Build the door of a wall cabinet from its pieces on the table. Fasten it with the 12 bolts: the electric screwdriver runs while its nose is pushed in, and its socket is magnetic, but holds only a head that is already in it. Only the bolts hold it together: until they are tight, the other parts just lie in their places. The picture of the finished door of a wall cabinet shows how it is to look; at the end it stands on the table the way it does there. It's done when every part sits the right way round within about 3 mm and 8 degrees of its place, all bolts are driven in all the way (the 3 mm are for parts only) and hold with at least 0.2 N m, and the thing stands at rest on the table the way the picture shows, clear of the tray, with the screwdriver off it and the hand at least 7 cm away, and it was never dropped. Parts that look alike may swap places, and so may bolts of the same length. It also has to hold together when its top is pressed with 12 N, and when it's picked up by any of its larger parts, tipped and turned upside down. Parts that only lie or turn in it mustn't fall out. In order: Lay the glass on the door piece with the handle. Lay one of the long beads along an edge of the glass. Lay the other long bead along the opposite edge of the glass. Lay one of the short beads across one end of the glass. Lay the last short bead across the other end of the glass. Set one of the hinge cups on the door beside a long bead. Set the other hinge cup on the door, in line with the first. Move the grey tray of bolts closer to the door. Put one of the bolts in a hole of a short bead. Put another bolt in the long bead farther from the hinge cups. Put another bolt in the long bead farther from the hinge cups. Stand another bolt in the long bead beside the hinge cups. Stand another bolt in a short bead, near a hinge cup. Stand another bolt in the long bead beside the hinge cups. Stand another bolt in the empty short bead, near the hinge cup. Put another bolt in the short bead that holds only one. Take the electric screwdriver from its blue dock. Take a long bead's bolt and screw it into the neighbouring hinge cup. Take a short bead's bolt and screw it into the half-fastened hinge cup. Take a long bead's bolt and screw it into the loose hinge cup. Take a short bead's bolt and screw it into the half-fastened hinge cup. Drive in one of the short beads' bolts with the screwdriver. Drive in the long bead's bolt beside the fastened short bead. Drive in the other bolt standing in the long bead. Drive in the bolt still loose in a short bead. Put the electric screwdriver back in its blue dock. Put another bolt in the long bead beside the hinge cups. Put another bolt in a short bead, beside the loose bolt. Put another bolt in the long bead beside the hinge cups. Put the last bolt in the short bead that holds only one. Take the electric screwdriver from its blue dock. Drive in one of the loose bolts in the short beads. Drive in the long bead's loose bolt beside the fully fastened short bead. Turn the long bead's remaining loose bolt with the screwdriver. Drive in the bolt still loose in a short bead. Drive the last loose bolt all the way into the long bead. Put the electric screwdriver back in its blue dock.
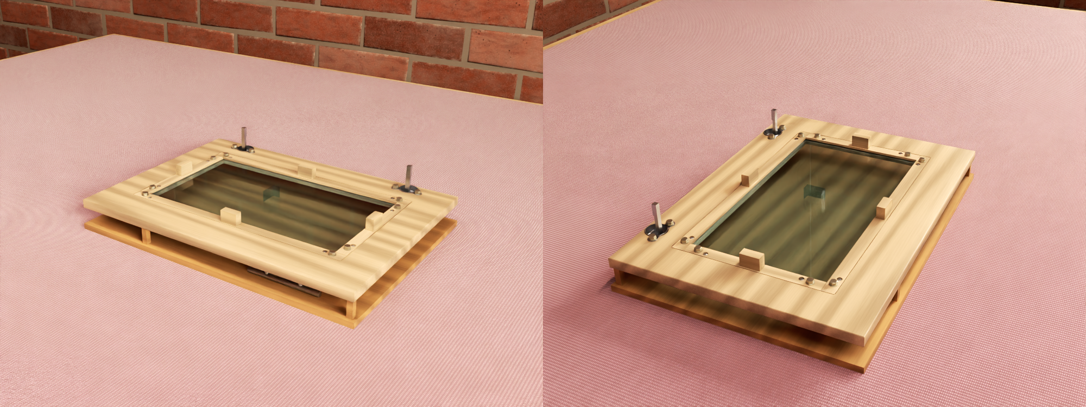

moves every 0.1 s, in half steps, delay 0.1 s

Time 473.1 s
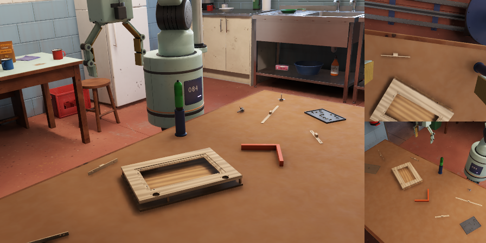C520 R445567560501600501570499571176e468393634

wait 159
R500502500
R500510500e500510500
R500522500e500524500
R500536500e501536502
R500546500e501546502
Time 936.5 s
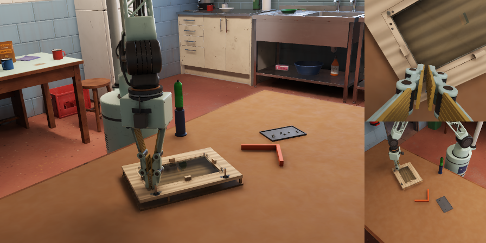C520 R473628484500600496597499476006e462451561

hold
hold
R502500499
hold
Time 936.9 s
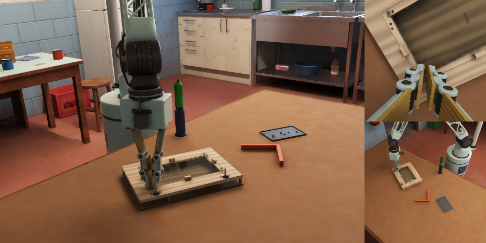C520 R473628484500600496597499476006e462451561

R500502500
hold
R498504501500500500514
R499502502500500500505
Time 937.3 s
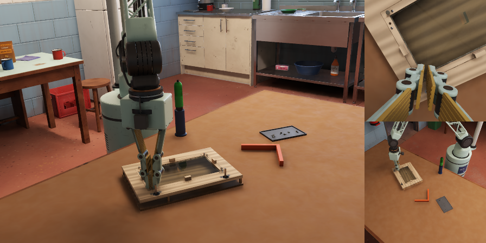C520 R473628484500600496597499476006e463451561

hold
hold
hold
hold
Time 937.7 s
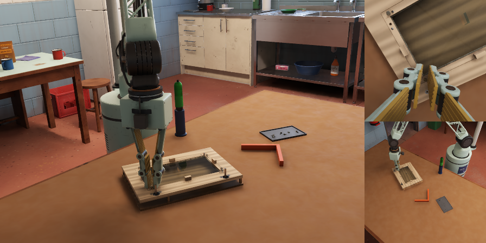C520 R473628484500600496597499476011e462451561

hold
hold
R500498500
R500494500
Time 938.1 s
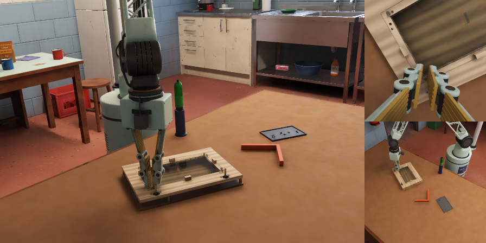C520 R473628484500600496597499476011e462451561

R500486500
R500474500
R498466494
R494468481
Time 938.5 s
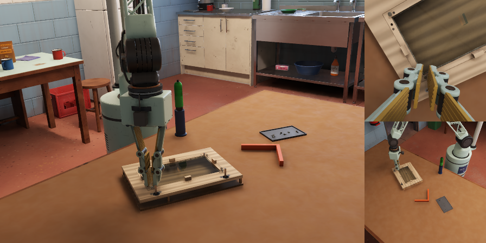C520 R473625484500600496597499476011e462449563

R491474469
R492482465
R494488473
R497496484
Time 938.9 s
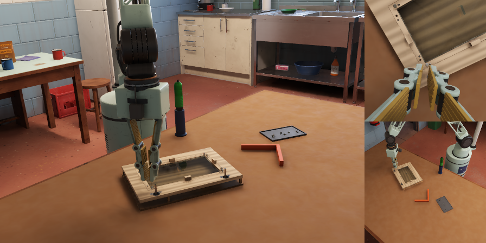C520 R471619479500600496597499476011e461449563

hold
hold
hold
hold
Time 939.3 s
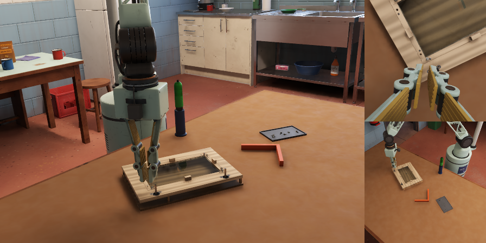C520 R471619477500600496597499476011e460449563

hold
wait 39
R500498500
R504492499
R514486498501494502500
